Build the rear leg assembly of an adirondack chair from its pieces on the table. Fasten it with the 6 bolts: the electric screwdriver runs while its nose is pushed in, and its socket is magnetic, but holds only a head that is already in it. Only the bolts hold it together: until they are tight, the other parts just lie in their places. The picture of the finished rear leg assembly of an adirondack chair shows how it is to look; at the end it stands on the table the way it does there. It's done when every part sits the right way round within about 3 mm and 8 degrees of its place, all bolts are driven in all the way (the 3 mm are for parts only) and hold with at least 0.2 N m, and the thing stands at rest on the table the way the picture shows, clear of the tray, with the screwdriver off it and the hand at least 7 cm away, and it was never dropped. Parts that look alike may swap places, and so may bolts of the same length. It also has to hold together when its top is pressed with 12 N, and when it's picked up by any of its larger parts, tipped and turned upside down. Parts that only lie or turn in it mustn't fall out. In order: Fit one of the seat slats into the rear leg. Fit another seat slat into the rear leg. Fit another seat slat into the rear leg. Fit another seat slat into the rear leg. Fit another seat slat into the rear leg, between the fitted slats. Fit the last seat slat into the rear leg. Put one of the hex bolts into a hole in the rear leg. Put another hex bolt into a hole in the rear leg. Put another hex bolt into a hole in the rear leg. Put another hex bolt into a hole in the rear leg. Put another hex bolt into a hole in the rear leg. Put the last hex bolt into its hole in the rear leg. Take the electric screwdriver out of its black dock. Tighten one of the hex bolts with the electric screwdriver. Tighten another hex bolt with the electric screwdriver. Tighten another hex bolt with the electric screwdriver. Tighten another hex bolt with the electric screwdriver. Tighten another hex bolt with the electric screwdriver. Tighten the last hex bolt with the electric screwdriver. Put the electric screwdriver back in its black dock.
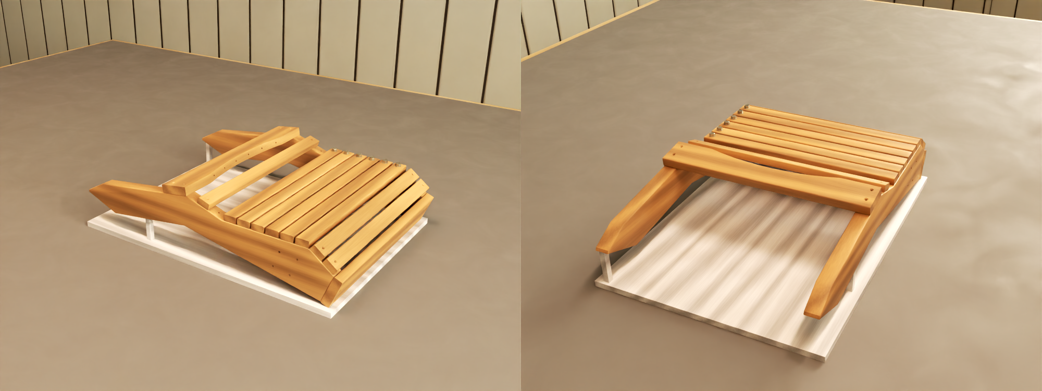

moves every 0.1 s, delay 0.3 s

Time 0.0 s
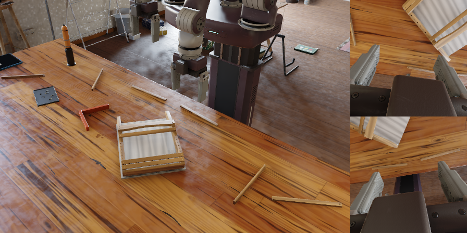C536 R473617538500600499426501567094e491505578 L511637473500600500425500567094e537522502

R501499501 L501499501
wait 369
R500499502
R497497506500499500500
R493497512500498500494 L500499501
R486508521500496500500
R480522529500494500495
R477528533500494501500
R475528534500493501495
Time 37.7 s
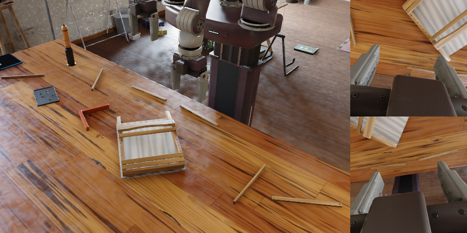C536 R470618543501600499424501565088e489505580 L511637473500600500425500567094e537522502

R475528535500493501500
R475528536500493501495
R474529536500493501500
R474529535501493501495
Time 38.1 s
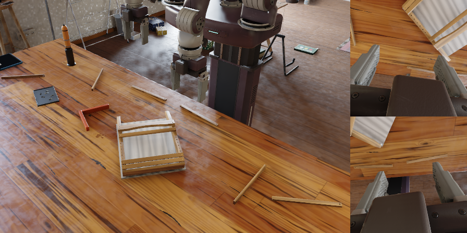C536 R460629555501600499418501558078e479510579 L511637473500600500425500567094e537522502

R475530534501493502500
R475530535500493502495
R475530536500493501500
R473530536501493501495
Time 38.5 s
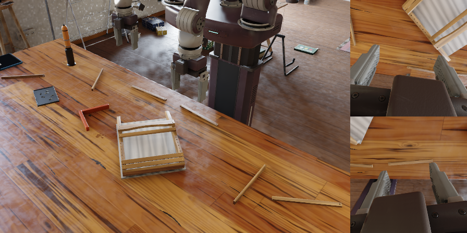C536 R449642570501600499413501549068e463518581 L511637473500600500425500567094e537522502

R474531536501493501500
R475530536500493501495e472530527
R475529535500493501500
R475528536499493501495e483530531
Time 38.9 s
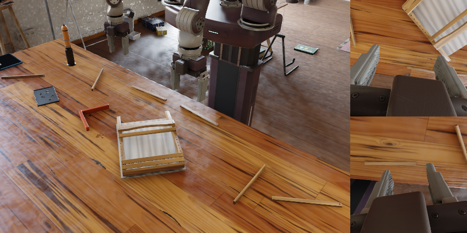C536 R438655585500600500408500540058e447530590 L511637474500600500425500567094e537522502

R474527536499493501500 Le497498497
R474527536500493501495e486531530
R474528537500493501500 Le497498496
R476529537500493501495
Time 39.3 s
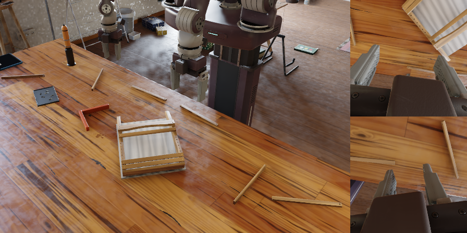C536 R427668600500600500405500530048e438543602 L511638474500600500425500567094e538523503

R475526536501493502500
R477530536501493501496
R478529534501493501500
R479530531501493501496
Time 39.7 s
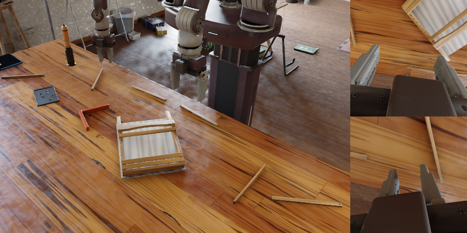C536 R416680615500600499402501520038e432557615 L511637474500600500425500567094e537522502

R481527528501494501500
R484523524500496501500
R490517515500497501500
R496513506
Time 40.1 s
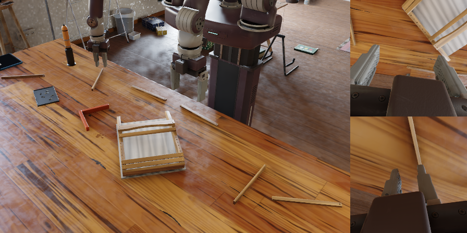C536 R406693629501600499400501510030e429572624 L511637474500600500425500567094e537522502

R499507501
hold
hold
hold
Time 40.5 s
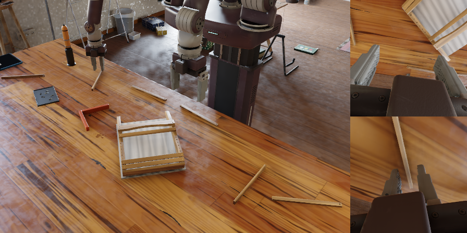C536 R402701635501600499400501506030e429579627 L511637474500600500425500567094e537522502

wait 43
R503502499
R505507496501500501500
R505509496
R504508498500499500500
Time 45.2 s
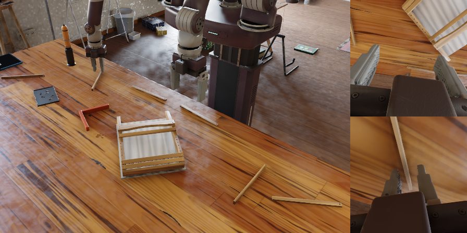C536 R402701634500600499400500506030e429580626 L511637474500600500425500567094e537522502

R502505500
hold
hold
R501499500500500501470
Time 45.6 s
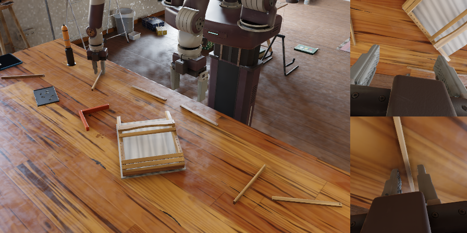C536 R404705633500600500400500505030e429583626 L511637474500600500425500567094e537522502

hold
hold
hold
hold
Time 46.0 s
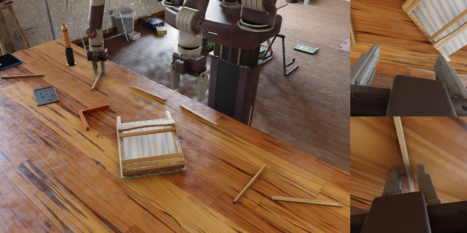C536 R403705633499600500400499505015e429583626 L511637474500600500425500567094e537522502

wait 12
R501498500
R504493497500501499500 L501496500500498501500
R507487492499502499500 L500491501501495501495
R515483481497503497500 L497493502502487502500
R523482469496505495500 L494498504504480504495
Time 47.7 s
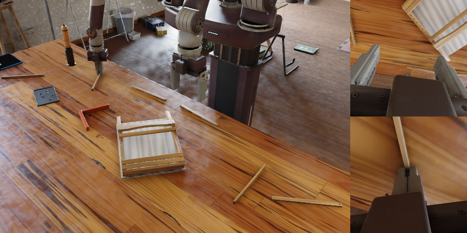C536 R404705633499600500400499506006e429582625 L510637474500600500425500566094e537522502

R528482461495506494500 L491503505506473504500
R530482459494507493500 L489507506507468504495
R531483459494507493500 L487507507508466504500
R531484460494507492500 L487506507509465504494
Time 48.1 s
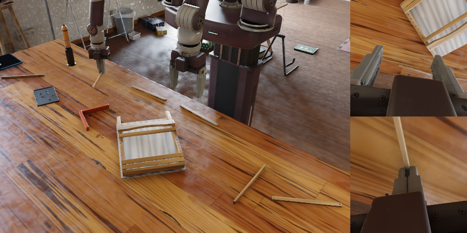C536 R411698623504600496401504511006e429573620 L508635475496600504412494548084e538522502

R531483460494508492500 L487505507511465504500
R531482459494508492500 L486505507512465503495
R531481457495507492500 L487505507512466502500
R531482456495507492500 L488506508513466501494
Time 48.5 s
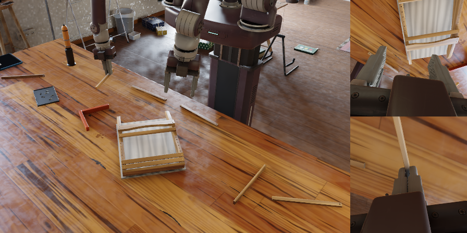C536 R423692606513598488403515521006e431566610 L502639478487598512401487497073e536525500

R533482456495507492500 L488506508514466500500
R533482458495507492500 L488506508515467499495
R531482458495507492500 L488506508515467499500
R530482458495507491500 L488506508516467498495
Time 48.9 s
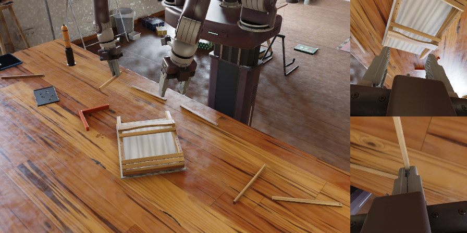C536 R436684588522596480409527530006e435560598 L496641481477595521416491447062e534529497

R530482458495507491500 L488506508517468497500
R531482458495507491500 L487506507518468496494
R531482457495506491500e512492471 L487506507519469496500
R529481457496506491500 L488505507519470495495
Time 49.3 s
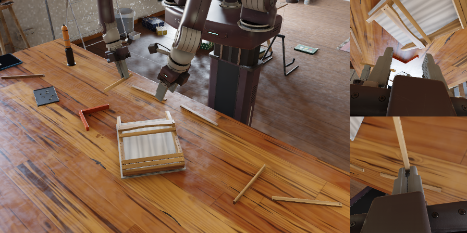C536 R449677570530591472416539537006e441555587 L490644484468590529451510414052e532533494

R529480456496506490500 L488506507520470495500
R531479456496507490500 L488507508521470494495
R531479457496507491500 L489505507521472493500
R532481459496506490500 L489505507522473493495
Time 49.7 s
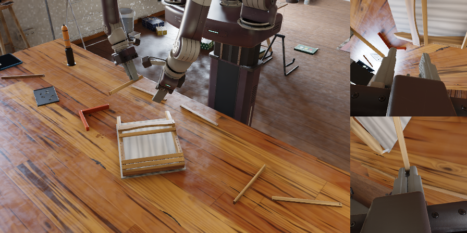C536 R461670552539585465425551542006e447551574 L484647487460584537495538408041e529538490

R531481460496505490500 L489506508521475493500
R529481461496505490500 L488507508518478493500
R527487465497505492500 L487509510514484495500
R525495469498504494500 L487512512509490497500
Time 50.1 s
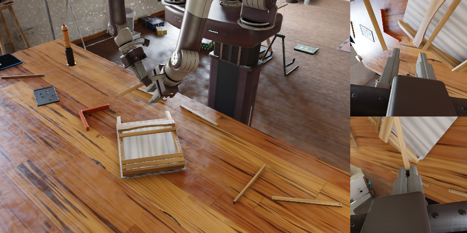C536 R475662534546578458437562546006e457548563 L479650490452576544536563431031e527545487

R519502479498502496500 L490511511504496498500
R511507488 L494508508501499499503
R505506495 L498504504
L500501502500500501496
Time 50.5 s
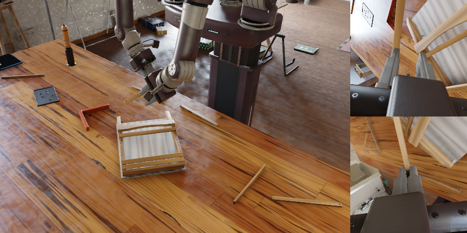C536 R486658518551572453447570548006e464549556 L473655494448571547553570453031e523551488

hold
hold
hold
hold
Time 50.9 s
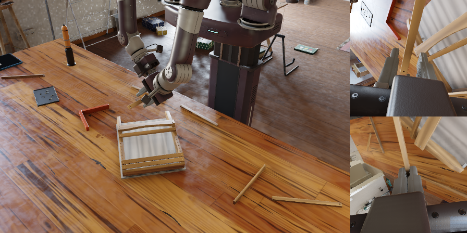C536 R487660517552571452447570548006e465551554 L472656495448571548553571453030e522552488

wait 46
L500499501
L496503504499501500500
L493507506499501501500
L493507507
L496506506
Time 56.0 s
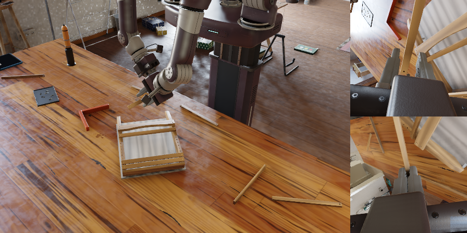C536 R487660517552571452447570548006e465551554 L471657496448571547553571453030e522553488

hold
L500500501
hold
hold
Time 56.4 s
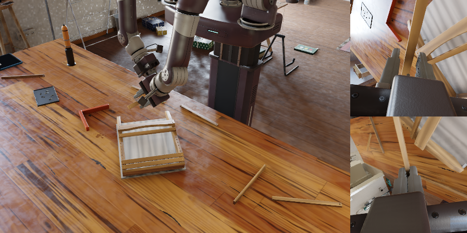C536 R487660517552571452447570548006e465551554 L469660497447571547552571452030e520555489

L501499501500500500470
hold
hold
hold
hold
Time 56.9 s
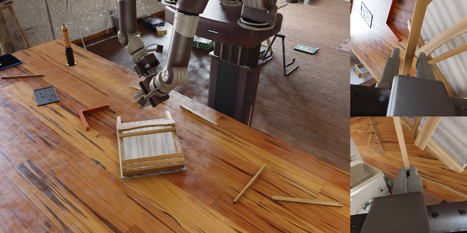C536 R487660517552571452447570548006e464551554 L469660497447571547552571452013e520555489

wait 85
R501499500500501500522
R501499500500500500500
hold
hold
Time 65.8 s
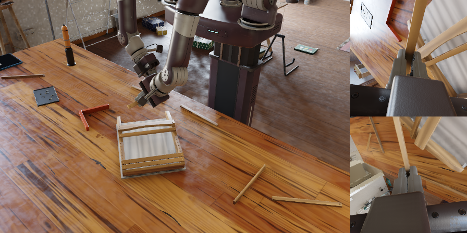C536 R487660517552571452447570548008e465551554 L469660497447571547552571452013e520555489

hold
R496495504 L504496498499501500500
R490489509 L509490493498502501500
R489489513506495503500 L512490490492509504500
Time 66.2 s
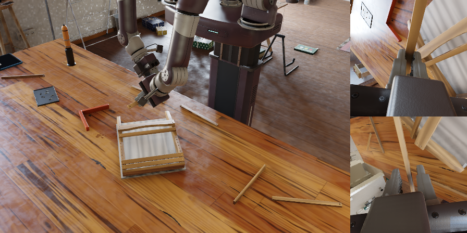C536 R487660517552571452447570548028e465551554 L469660497447571547552571452013e520555489

R493495515516486507500 L512497490483519508500
R498504513520477512500 L510505490477527510500
R503512508518469516500 L509510490475531511500
R505516505511463518500 L508512489474534511500
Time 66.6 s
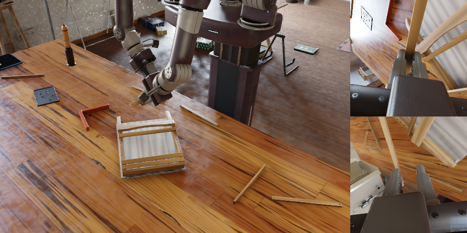C536 R484657522552577465440563549028e464545555 L473657494449573545539566437013e523552488

R505517503501461519500 L508512490474535511500
R505516502495459518500 L508511492475535510500
R505516501495458516500 L509511493476536509500
R505515501496458515500 L509510492477537508500
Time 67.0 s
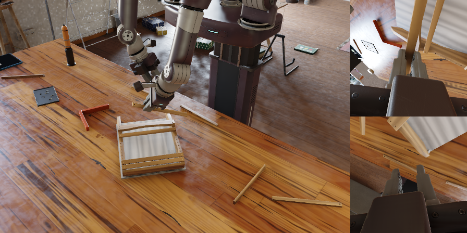C536 R485664524535593503407535511028e473544545 L477663488458583538484534407013e522553488

R504515500498459514505 L510511491478538507500
R504515498496463512500 L509511490479539507500
R506515496491470509500 L509512491480540506500
R506516497489479506497 L508511491481540505500
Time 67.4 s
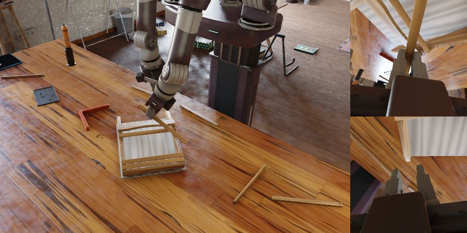C536 R487671524510599512413515453033e485547538 L481668484467590530433500426013e522554489

R504517498491488503500 L508510492482540503500
R503514500494495501500 L508510492483541502500
R501508501 L508511491484542502500
R500503501 L509511492485542501500
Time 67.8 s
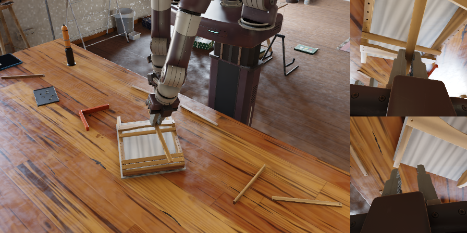C536 R489677522501600502428502430030e491552536 L484672480475594523406482472013e521557490

L509510492486542500500
L509510492487542499500
L509511492488543498500
L509511492489542497500
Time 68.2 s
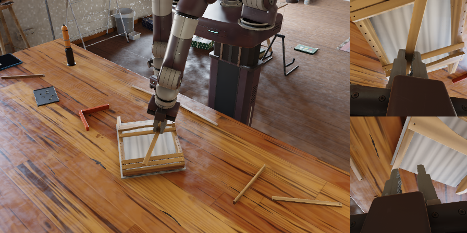C536 R489680522500600499429500430030e492553535 L487677476485598514409481537013e520560491

L509510491491540496500
L508510492493535496500
L506510493494529496500
L504510496496521496500
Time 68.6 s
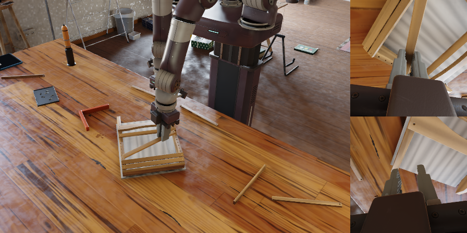C536 R489679522500600499429500430030e492553536 L491683472496600505455494589013e518564491

L502511499498511497500
L501509501499504498500
L501503501
hold
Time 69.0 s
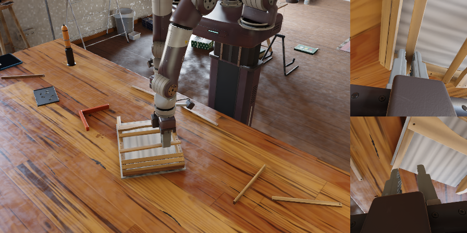C536 R489679522500600499429500430030e492553536 L493687470501600501479500598013e517569492

hold
hold
hold
hold
hold
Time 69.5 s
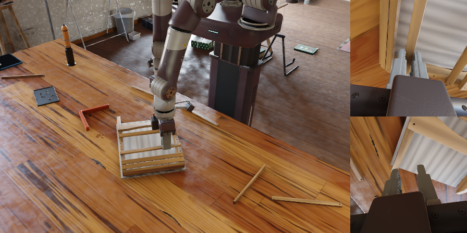C536 R489679522500600499429500430030e492553536 L493689470502600500480500598013e516569492

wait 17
L501500501
L501502501
L501504501500500499500
L501504501
L501504501
L501503501
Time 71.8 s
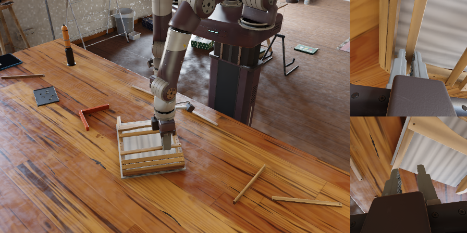C536 R489679522500600499429500430030e492553536 L493690470502600500480500598013e516571492

L501503502
L501502502500500499500
L500500501
hold
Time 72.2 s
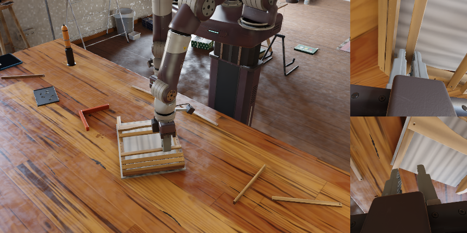C536 R489679522500600499429500430030e492553536 L493691470502600500480500598013e516572491

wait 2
L501499501500500499514
L501500501500500499504
hold
L500499501
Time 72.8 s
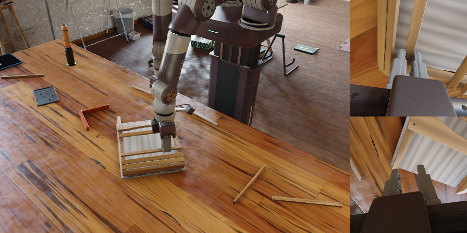C536 R489679522500600499429500430030e492553536 L493691470502600500480500598018e516572492

hold
hold
hold
hold
hold
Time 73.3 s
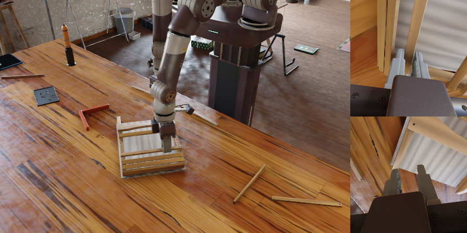C536 R489679522500600499429500430030e492553536 L493692470503600500480500598017e516573492

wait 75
R500498503 L502497501500500501500
R499494508 L506491503500500502500
R496493516 L514485506500500503500
R492501529e488499500 L529483511
R488509541 L542484515
R486512546 L547486516
R485512547 L546488516
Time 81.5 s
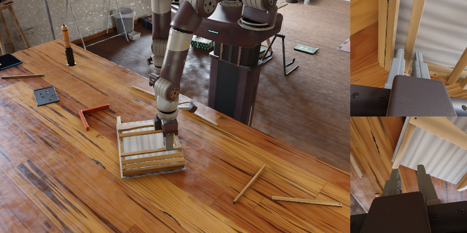C536 R487678529500600499429500430030e489551537 L500687472499600500480500598017e519565491

R483510547 L541489515
R483510548 L533493512
R484512546e463520514 L521500507
R487516539 L511505504
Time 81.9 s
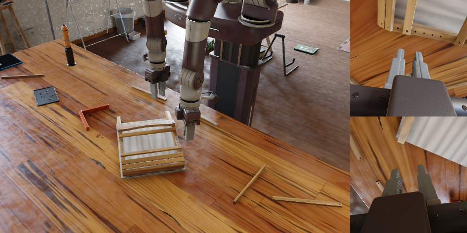C536 R481683546500600499429500430030e477557540 L517682478499600500480500598017e528555489

R490521528 L505505502
R494522518
R497519509 L501499501
R499513503
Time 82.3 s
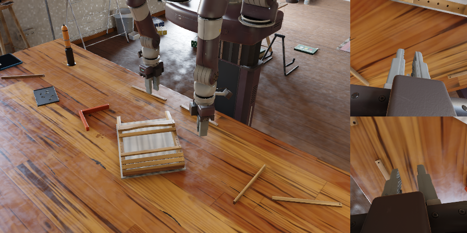C536 R475689564501600499429500430030e462567547 L525682480500600500480500598017e531556488

hold
hold
hold
hold
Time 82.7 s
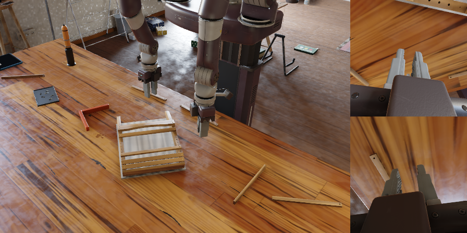C536 R474697567500600500429500430030e460574549 L525682480500600500480500598017e532556489

hold
R501500500
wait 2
R500499501
hold
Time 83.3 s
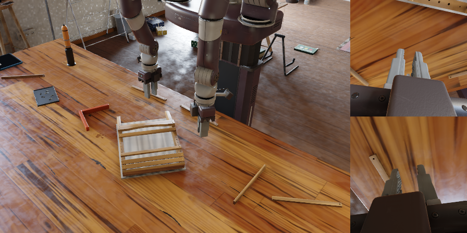C536 R474697567500600500429499430030e461574548 L525682480500600500480500598017e532556489

B499503500
B495513500
B489526500
B484539500
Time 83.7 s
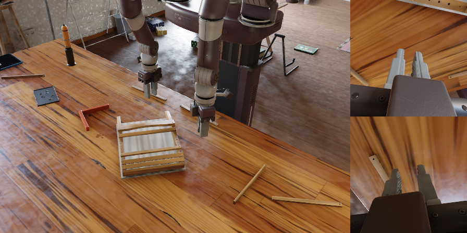C536 R474697566500600500429500430030e461574548 L525682480500600500480500598017e532556489

B480549500
B478554500
B478554500
B480550499
